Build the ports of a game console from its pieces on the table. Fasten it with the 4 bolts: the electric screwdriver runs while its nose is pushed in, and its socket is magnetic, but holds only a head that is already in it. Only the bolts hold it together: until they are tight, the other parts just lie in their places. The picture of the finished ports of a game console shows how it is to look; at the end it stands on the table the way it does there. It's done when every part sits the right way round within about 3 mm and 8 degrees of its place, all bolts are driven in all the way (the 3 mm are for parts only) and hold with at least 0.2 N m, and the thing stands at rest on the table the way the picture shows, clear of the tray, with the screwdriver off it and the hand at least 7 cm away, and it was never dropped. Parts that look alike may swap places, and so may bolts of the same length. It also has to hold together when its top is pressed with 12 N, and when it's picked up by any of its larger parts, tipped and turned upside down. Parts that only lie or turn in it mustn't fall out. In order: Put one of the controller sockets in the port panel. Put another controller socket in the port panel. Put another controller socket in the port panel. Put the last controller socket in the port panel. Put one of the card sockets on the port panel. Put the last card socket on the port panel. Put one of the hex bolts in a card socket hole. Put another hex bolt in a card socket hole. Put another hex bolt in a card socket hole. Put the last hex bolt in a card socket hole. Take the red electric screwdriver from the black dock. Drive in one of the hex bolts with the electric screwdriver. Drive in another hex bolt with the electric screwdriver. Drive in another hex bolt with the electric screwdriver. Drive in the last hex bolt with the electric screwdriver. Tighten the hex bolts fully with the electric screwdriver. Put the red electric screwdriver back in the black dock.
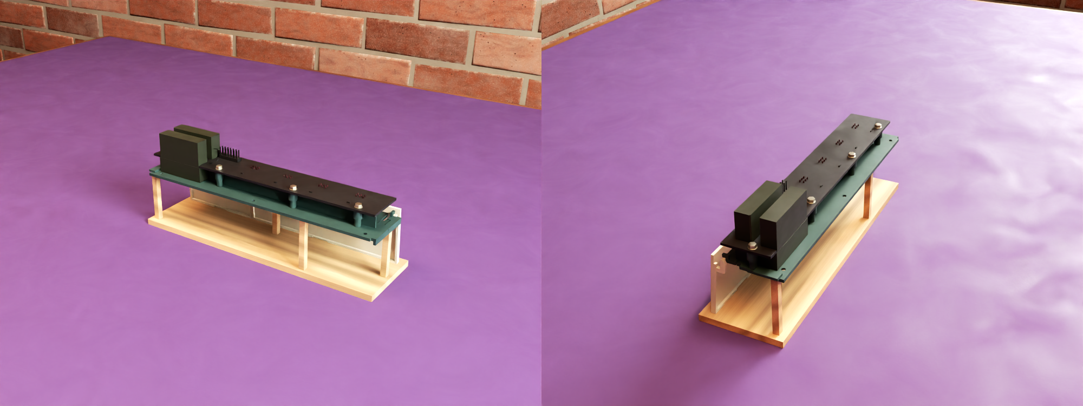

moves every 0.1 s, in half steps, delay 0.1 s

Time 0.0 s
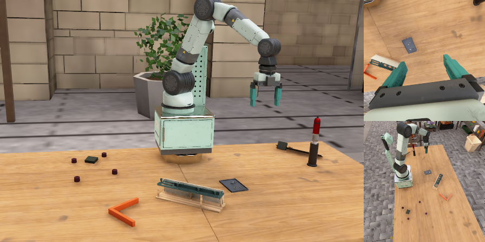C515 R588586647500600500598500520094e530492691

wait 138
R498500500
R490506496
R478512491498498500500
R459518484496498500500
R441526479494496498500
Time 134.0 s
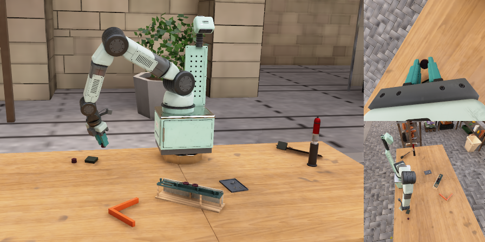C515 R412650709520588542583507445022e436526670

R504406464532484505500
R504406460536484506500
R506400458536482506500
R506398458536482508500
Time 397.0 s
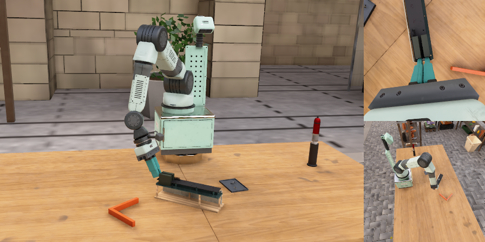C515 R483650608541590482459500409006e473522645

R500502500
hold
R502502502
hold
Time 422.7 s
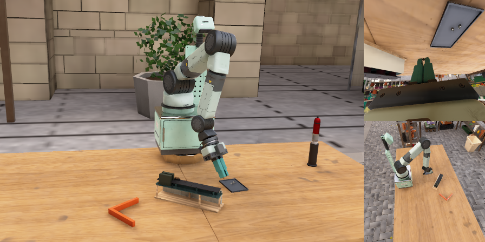C515 R547653618536583457578499563006e539524649

R449482472523530517500
R449484474525530515500
R449484476525528513500
R447484476528528511500
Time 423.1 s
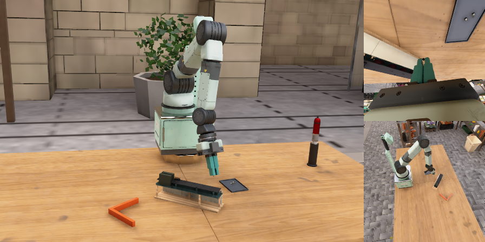C515 R537649612518592466589499545006e529516651

R447482474528528509500
R447482474528530509500
R451484474528530507500
R455486474528528505500
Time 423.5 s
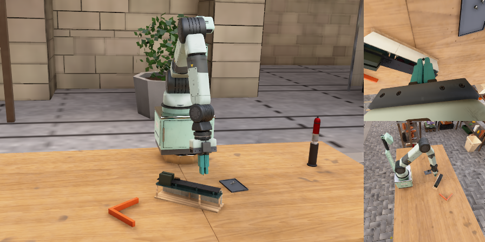C515 R526646606505598482597499525006e509513647

R455486474528528503500
R455486476528530503500
R455492476530530501500
R457494474528528499500
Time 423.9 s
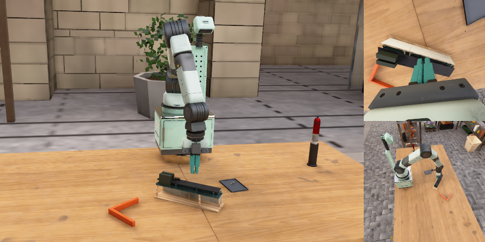C515 R516643601500600501600499504006e496517643

R459496476528528497500
R459496476528528497500
R457500474528530495500
R459500474526528495500
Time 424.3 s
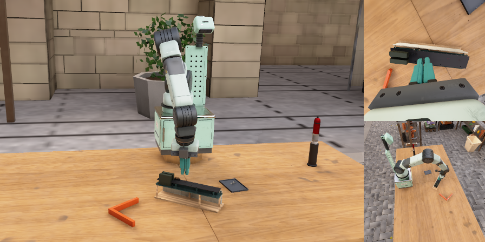C515 R508641596504598522599499484006e488526638

R461502478524528493500
R471506485522524493500
R482516495516518495500
R492524506510512496500
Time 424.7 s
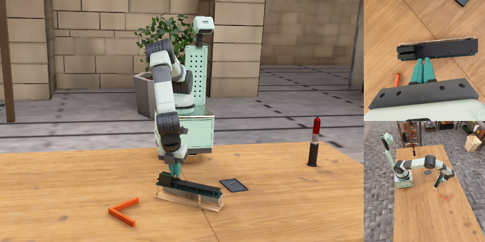C515 R500642591515591538593500463006e481539632

R501528514506506498500
R505524518
R507520516
R503512512e492500502
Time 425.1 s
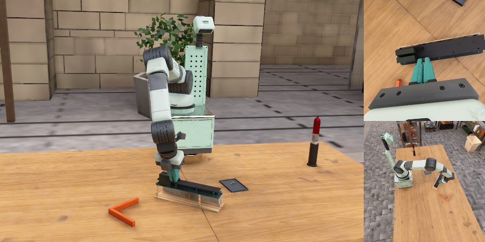C515 R499647594518589541592500460006e480541631

R502506506
hold
hold
hold
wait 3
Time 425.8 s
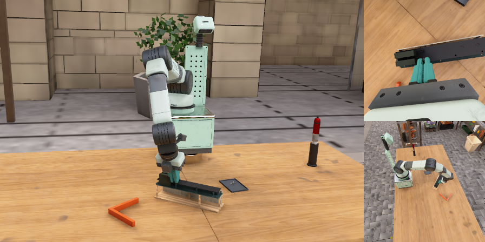C515 R500648595518590541592500460006e479542632

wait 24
R500502500
R498504498
R498506498
R498506498
R498506500
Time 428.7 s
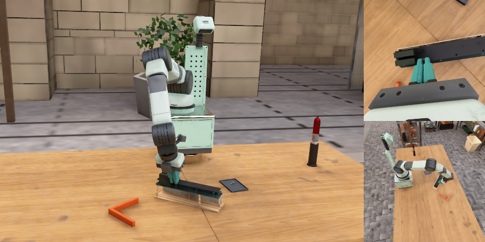C515 R500649595518590541592500460006e479542631

R498506500
R500504500
hold
R502502500
hold
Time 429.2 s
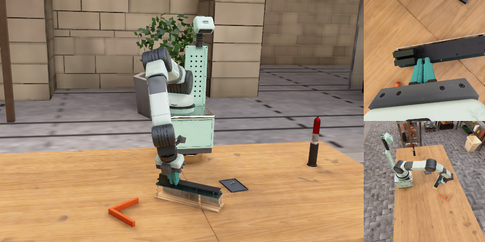C515 R500650595518590541592500460006e479543631

R500502502
hold
hold
R498502500
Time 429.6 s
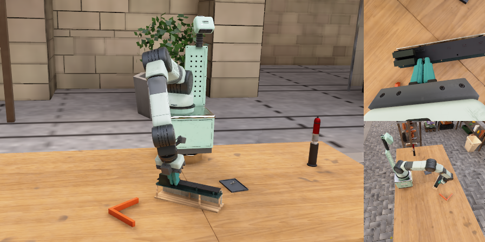C515 R500650595518590541592500460006e479543631

R498502498
R500502498
R502502498
R504504500
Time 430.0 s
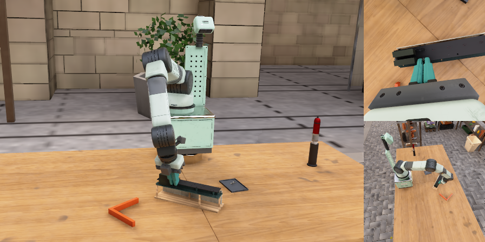C515 R499651595518590541592500460006e479544631

hold
hold
R498500500
hold
